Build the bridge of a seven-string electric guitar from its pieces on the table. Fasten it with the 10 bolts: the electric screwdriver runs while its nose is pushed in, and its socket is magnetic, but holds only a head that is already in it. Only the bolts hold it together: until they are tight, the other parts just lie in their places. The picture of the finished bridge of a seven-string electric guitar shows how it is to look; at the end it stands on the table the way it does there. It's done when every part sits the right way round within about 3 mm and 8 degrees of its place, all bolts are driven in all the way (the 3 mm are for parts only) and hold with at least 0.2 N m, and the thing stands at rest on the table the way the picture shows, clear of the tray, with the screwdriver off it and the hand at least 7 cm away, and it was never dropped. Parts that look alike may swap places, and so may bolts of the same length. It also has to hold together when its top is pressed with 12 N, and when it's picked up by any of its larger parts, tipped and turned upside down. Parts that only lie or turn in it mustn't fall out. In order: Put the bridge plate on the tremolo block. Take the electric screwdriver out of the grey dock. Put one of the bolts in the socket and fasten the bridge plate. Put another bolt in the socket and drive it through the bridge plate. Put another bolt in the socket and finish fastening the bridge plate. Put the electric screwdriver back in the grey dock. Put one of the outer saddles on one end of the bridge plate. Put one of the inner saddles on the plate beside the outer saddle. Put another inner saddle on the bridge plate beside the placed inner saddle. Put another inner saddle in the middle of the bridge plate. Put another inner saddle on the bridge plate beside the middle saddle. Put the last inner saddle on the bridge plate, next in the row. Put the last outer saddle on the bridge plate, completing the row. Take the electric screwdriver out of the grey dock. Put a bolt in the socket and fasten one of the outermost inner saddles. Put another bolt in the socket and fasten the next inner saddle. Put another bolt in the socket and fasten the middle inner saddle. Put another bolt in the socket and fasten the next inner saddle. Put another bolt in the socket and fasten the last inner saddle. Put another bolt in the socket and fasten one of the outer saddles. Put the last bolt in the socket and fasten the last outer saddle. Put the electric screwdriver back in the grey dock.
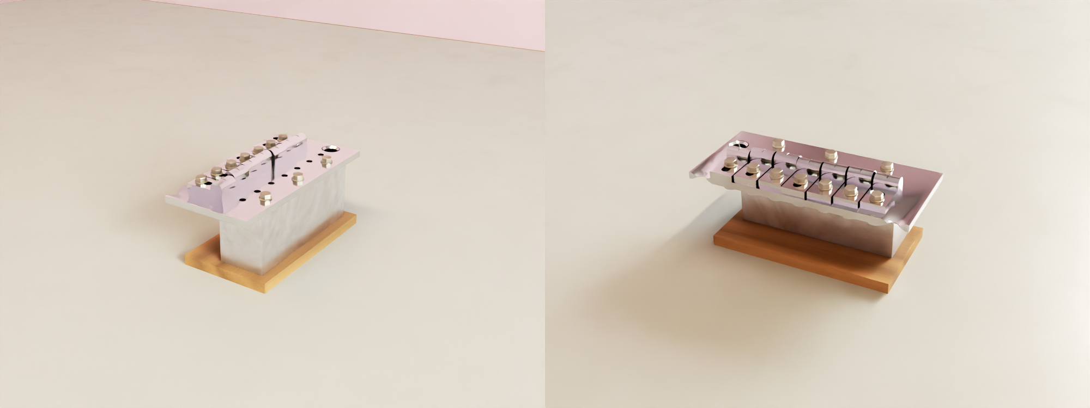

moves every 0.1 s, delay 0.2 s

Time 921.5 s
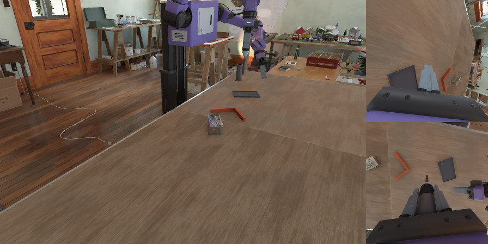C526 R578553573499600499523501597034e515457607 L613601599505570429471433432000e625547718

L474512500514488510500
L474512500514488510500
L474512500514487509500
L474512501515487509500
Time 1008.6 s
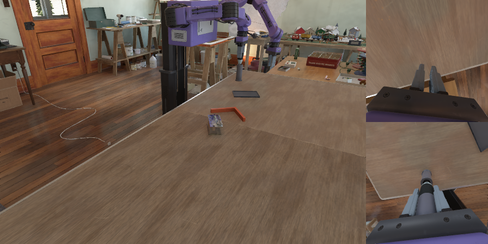C526 R594588675501600500446501416034e559517602 L654608695501600501453500588017e619498745

R501504500
R500504500
R500504500
R500503500
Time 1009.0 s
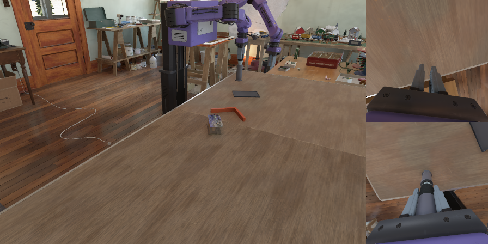C526 R595590675501600500446501416034e559518602 L654608694501600501453500588017e619498745

R500503500
R500503500
R500503500
R500499500
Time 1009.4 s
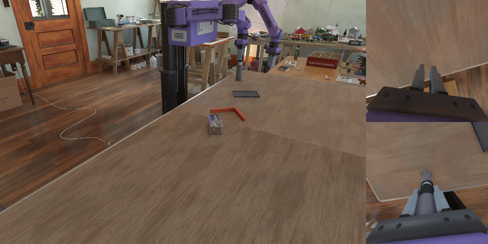C526 R595591675501600500446501416034e559519603 L654608694501600501453500588017e619497745

hold
hold
hold
hold
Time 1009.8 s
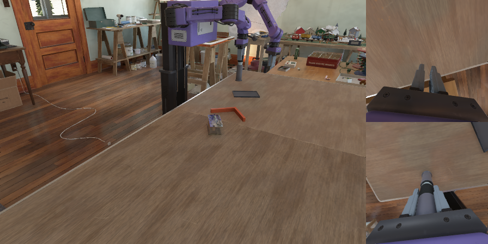C526 R595591675501600500446501416034e559519603 L654608695501600501453500588017e619498745

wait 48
R500499500500500500526
R500500500
hold
hold
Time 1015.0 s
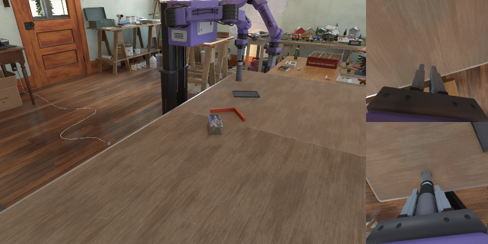C526 R595591675501600500446501416060e559518603 L654608695501600500453500588017e619497745

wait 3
R499497500
R499492500
R500483499
R500474499
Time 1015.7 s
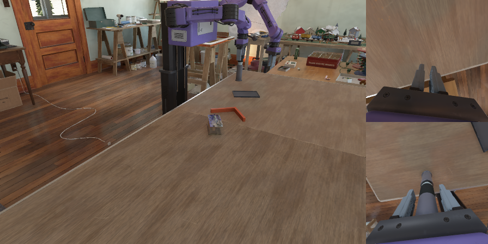C526 R595591675501600500446501416060e559518603 L654608695501600501453500588017e619498745

R499466499
R498461500
R499458500
R500456500
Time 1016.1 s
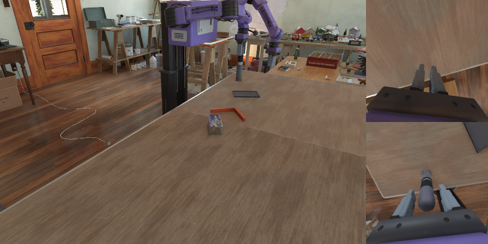C526 R595579675501600500446501416060e558512601 L654608694501600501453500588017e619498745

R500460500
R501467500
R501477500
R500484500
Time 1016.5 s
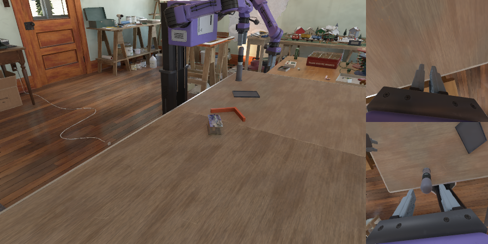C526 R595566675501600500446501416060e557506601 L654608695501600501453500588017e619498745

R500490500
hold
hold
hold
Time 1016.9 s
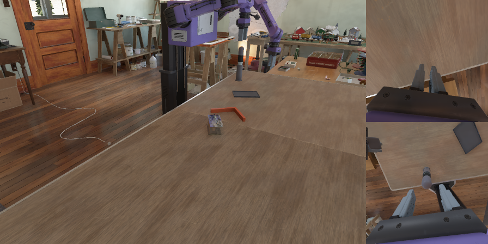C526 R595560675501600500446501416060e556502602 L654608695501600501453500588017e619498745

hold
hold
hold
hold
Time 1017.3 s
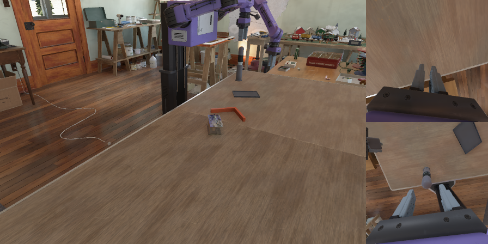C526 R595560675501600500446501416060e556502602 L654608695501600500453500588017e619498745

hold
hold
hold
hold
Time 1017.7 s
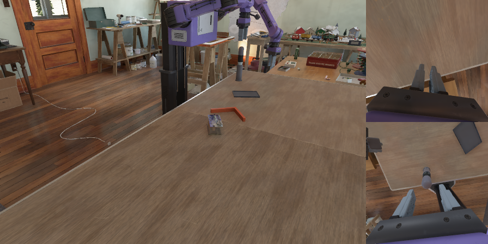C526 R595560675501600500446501416060e556502602 L654608695501600500453500588017e619498745

done
